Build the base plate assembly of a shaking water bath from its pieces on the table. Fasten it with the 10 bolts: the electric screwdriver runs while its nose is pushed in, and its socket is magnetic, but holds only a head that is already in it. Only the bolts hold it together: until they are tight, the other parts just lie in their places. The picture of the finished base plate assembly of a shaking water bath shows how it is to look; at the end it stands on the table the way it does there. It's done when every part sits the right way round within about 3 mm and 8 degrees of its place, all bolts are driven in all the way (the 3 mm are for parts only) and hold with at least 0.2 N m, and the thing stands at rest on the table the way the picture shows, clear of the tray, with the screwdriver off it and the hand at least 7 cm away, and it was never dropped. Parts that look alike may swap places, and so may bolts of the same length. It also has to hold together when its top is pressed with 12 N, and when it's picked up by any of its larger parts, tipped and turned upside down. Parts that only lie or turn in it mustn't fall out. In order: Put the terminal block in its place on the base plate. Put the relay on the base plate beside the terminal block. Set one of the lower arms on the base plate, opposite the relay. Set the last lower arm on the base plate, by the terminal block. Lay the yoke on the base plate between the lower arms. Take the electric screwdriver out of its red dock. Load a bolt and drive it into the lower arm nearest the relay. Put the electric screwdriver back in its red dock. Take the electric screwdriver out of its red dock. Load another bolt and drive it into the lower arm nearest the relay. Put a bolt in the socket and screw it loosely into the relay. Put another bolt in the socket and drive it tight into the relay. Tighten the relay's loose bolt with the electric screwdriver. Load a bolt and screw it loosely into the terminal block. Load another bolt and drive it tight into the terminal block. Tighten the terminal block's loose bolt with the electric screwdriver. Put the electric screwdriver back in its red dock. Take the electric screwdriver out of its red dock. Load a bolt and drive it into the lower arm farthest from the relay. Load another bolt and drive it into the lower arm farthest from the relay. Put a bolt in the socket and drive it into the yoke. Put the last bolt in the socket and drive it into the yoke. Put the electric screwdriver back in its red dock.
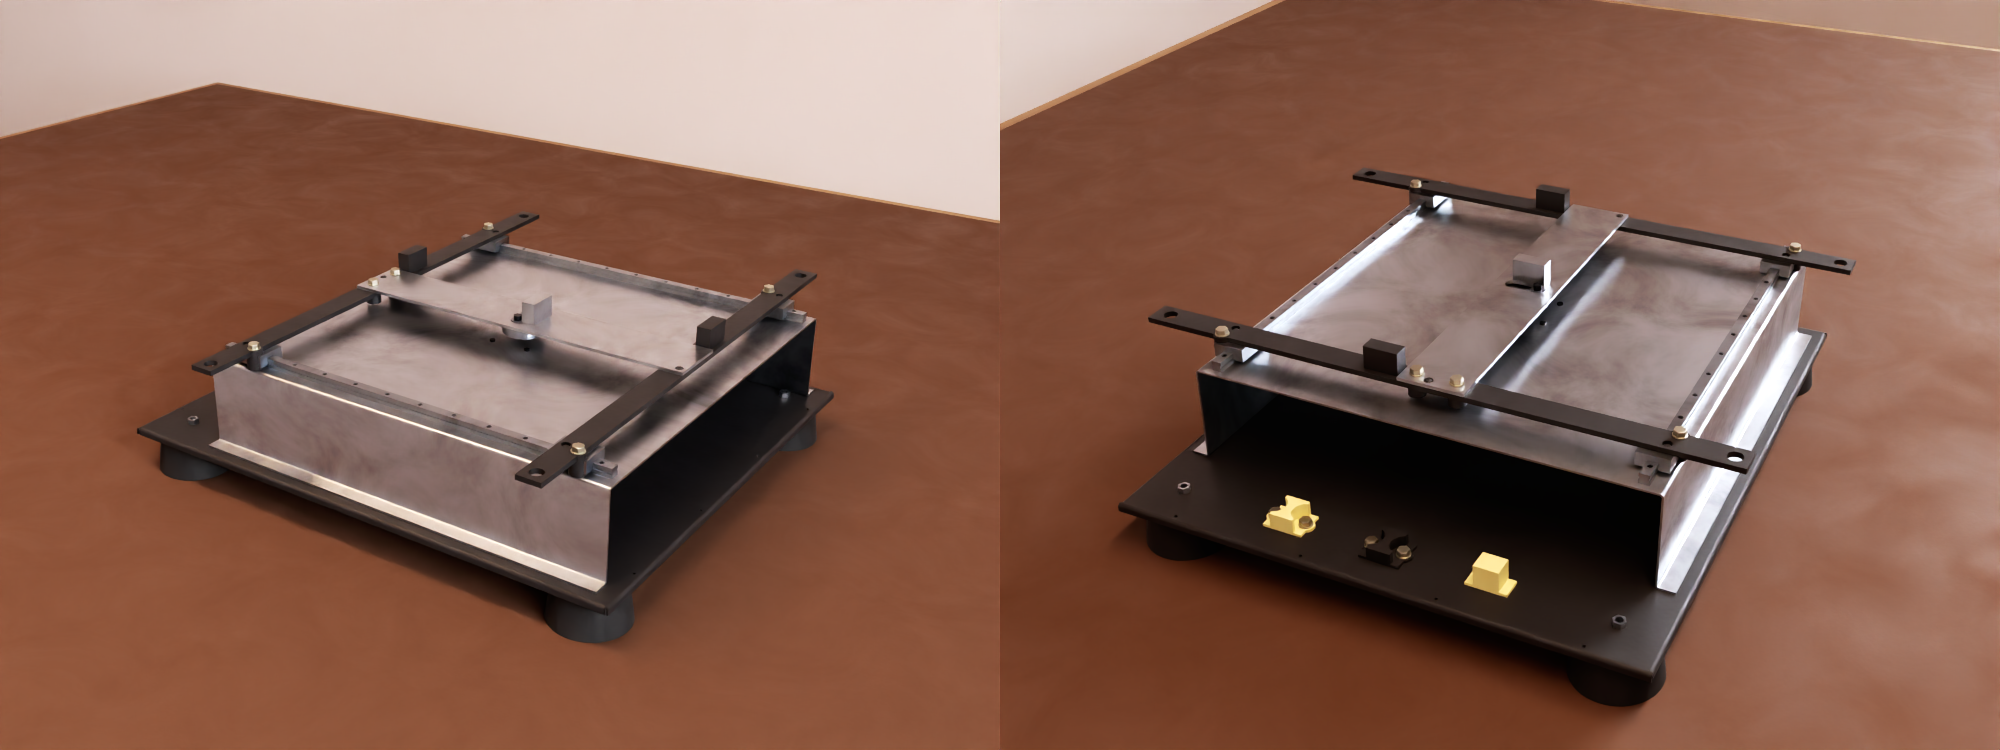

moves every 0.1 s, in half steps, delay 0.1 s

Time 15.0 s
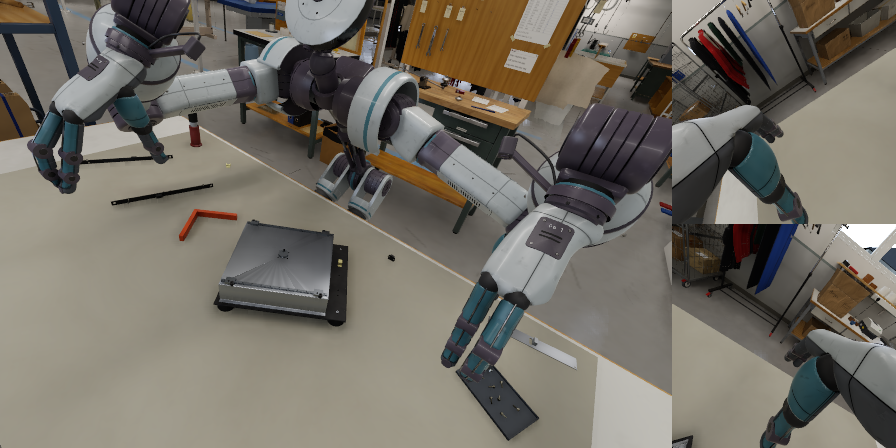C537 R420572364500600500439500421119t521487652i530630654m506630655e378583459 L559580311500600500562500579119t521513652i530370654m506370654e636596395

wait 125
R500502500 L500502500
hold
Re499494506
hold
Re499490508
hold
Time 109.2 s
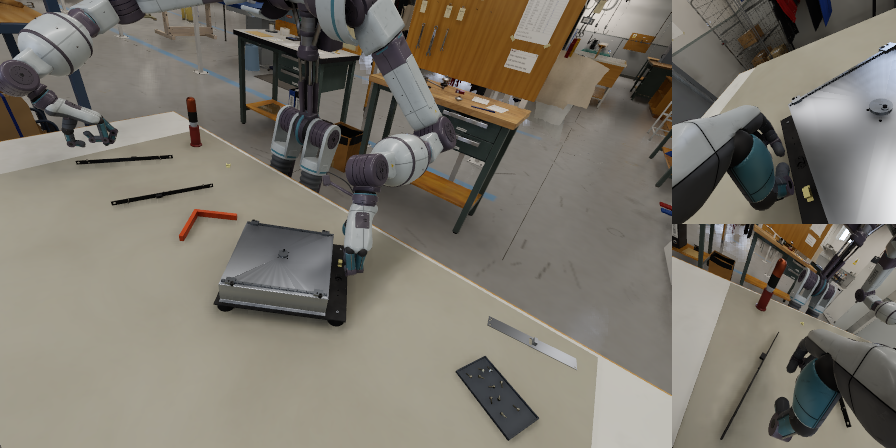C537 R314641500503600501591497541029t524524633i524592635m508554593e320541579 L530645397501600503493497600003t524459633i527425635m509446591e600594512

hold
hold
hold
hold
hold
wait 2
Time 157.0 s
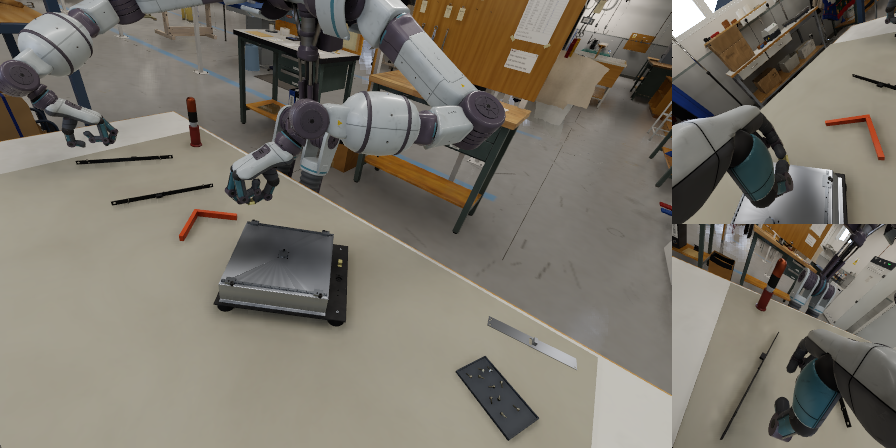C537 R314641500503600501591497541029t524524633i524592635m508554593e320541579 L465616411496600499583504555000t525455633i528430635m509445579e599559455

L553504445499464498500
L555508448499464498500
L560510450499464498500
L562514453499462498500
L564518459499462498500
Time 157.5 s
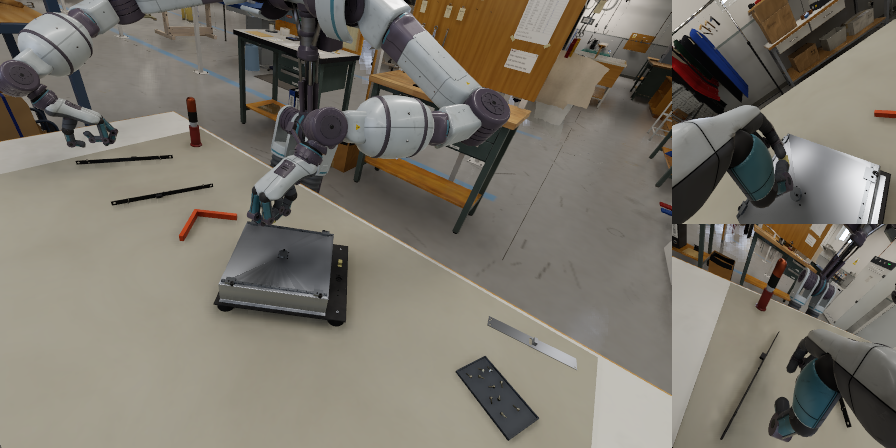C537 R314641500503600501591497541029t524524633i524592635m508554593e319541579 L479617398497600498563504578000t525455633i528430635m509445579e605558461

L568524463499464498500
L576528467500464497500
L581532473500464497500
L583538482499464498500
L584544486499462498500t500495498
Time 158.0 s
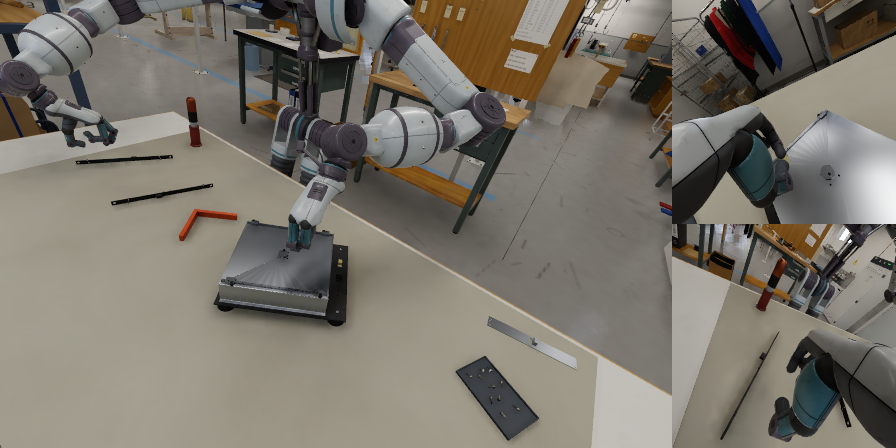C537 R314641500503600501591497541029t524524633i524592635m508554593e319541579 L501625387498600497529503596000t525455633i528430635m509445579e609563471

L586546485500462497500e506534552
L584550486500464497500
L578560489500468497500
L562566491499474498500e492536538
L533568494499486498500
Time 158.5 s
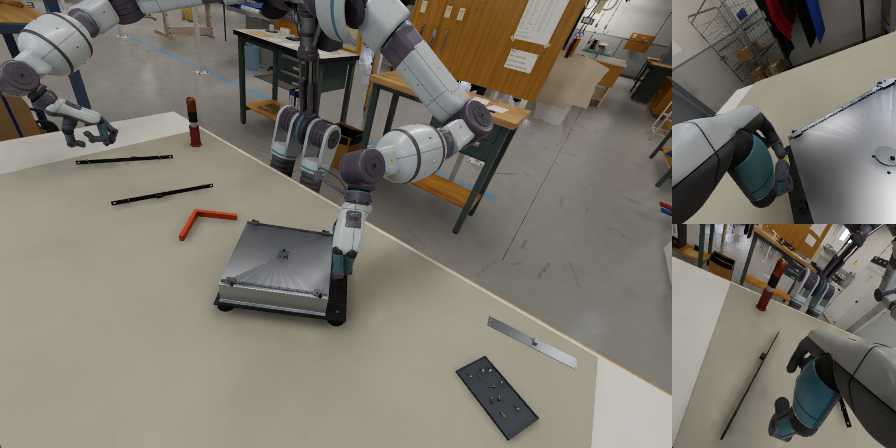C537 R315641500503600501591497541029t524524633i524592635m508554593e320541579 L523638382499600497497503600000t524455633i528430635m509445579e610572486

L510562497
L500548497499498498500
L497534500
L498516501499500498500
hold
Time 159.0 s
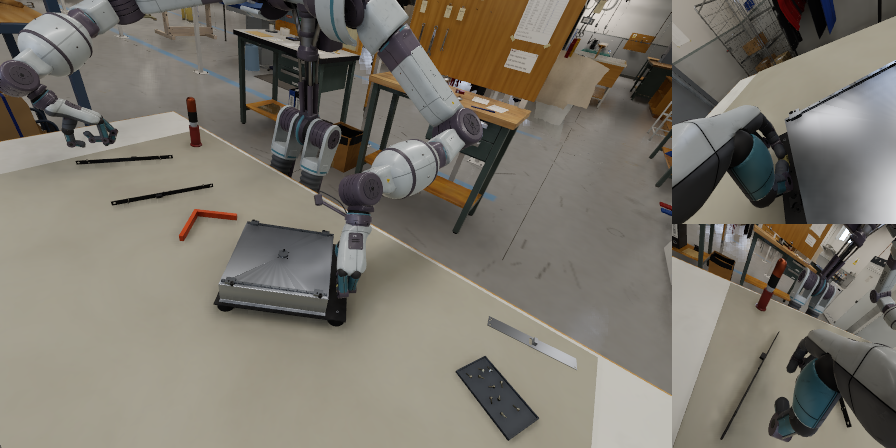C537 R314641500503600501591497541029t524524633i524592635m508554593e319541579 L525651381500600496492504600000t524455633i528430635m509445579e607579489

hold
hold
hold
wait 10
L500506500
L500512500
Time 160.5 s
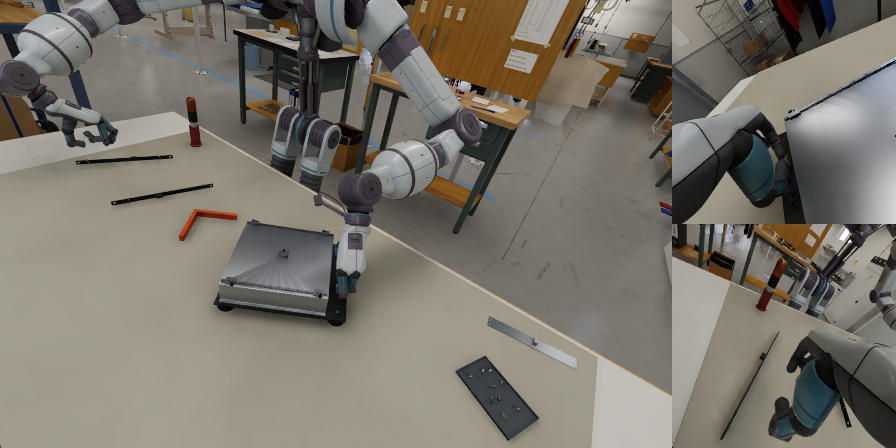C537 R314641500503600501591497541029t524524633i524592635m508554593e319541579 L525651382500600496493504600000t524455633i528430635m509445579e607579490

L500514500
L499514498
L497510500
L498506501
hold
